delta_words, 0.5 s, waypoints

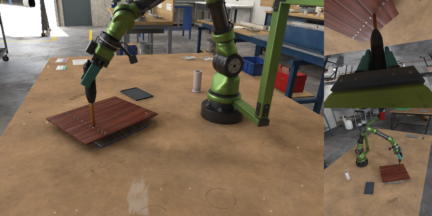R -227 254 795, -54 83 -11, 23 2 -97, 38. Camera 459, 1 40 92, 100 -2 0

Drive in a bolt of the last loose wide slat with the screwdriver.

R down 8 away 1 tipright 1 close 38
